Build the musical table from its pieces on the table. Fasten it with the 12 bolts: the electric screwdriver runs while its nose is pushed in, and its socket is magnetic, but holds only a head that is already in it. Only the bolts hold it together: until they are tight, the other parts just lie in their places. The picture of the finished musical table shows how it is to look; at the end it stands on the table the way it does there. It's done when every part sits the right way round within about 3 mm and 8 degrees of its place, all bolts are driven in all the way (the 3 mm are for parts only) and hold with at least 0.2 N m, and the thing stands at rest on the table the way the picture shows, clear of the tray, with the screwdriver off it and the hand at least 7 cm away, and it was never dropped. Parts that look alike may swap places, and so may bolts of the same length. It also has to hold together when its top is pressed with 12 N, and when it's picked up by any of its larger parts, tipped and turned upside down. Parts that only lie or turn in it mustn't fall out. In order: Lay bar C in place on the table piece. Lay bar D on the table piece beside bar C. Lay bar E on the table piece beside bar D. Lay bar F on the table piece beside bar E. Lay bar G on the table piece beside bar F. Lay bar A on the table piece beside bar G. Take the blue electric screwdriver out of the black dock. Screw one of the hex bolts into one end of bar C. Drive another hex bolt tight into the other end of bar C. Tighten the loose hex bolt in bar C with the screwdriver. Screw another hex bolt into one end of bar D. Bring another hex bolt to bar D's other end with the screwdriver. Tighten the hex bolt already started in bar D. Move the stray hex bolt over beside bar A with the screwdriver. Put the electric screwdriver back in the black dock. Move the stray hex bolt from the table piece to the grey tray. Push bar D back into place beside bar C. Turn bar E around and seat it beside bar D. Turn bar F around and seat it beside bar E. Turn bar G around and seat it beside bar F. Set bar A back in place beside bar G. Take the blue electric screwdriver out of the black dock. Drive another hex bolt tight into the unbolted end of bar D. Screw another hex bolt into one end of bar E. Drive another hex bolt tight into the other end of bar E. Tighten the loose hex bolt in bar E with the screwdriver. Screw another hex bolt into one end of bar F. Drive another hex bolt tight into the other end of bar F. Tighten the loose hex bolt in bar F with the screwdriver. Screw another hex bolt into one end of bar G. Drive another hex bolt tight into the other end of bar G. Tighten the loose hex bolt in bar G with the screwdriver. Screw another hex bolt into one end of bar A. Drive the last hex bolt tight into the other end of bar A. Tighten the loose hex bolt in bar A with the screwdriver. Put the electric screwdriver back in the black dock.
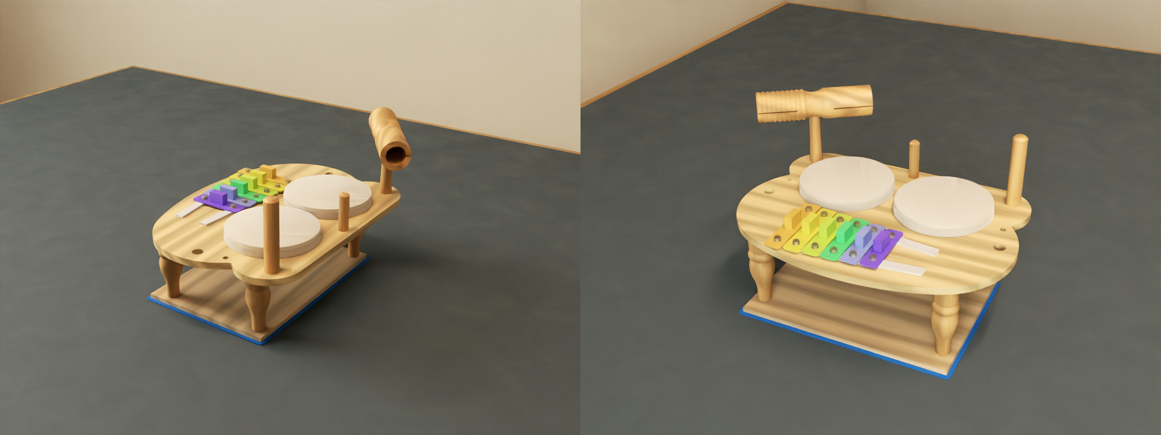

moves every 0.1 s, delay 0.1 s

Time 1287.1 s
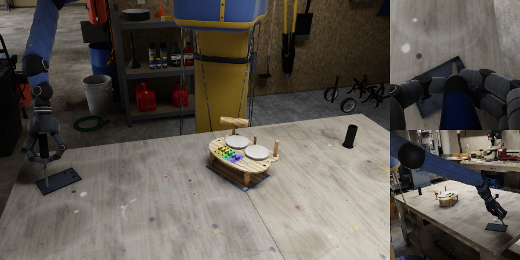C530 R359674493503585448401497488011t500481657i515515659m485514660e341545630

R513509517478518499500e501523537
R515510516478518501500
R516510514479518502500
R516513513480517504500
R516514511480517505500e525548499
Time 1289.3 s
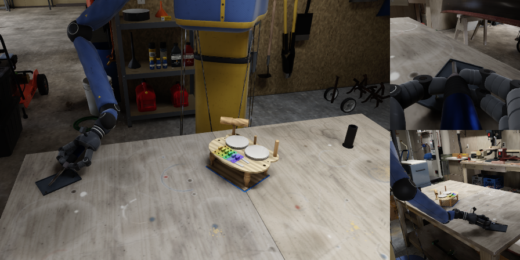C530 R372687503453533418413499549010t500482657i515515659m485514660e361588643

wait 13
R501498499
R501499497i500486493m500491495
R501499495t500515490
R501499495e500498494
R501499495
R500499495
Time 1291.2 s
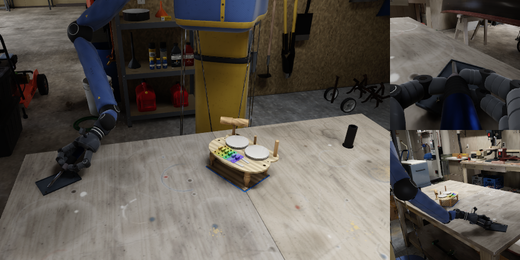C530 R372688501453533418413499549010t500482657i515515659m485514660e362588642

R501501497
R502501498
R501500499
R500500500
hold
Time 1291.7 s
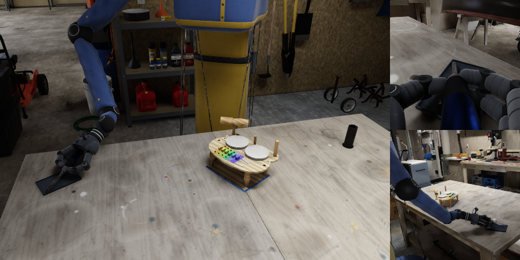C530 R371689498453533418413499549010t500482657i515515659m485514660e363589640

R501500501
hold
R501500501m500490495
hold
R501497501
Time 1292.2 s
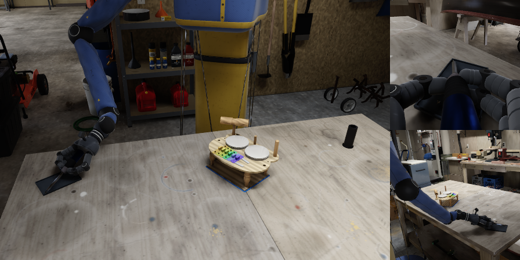C530 R371690499453533418413499549010t500482657i515515659m485514660e363589640

hold
hold
hold
Ri500487493
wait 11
Ri500487494
R501498500m500490494
R500499499
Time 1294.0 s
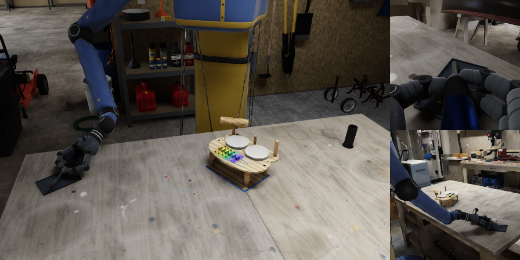C530 R371690499453533418413499549010t500482657i515515659m485514660e363589640

R500499498
R500499497
R499499497
R499499496
R500499497
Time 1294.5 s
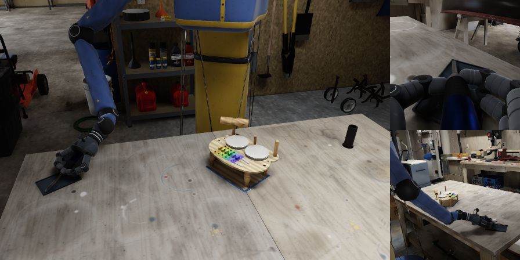C530 R370690497453533418413499549010t500482657i515515659m485514660e364590639

R500499497
R501499497
R501499497
R502499497
hold
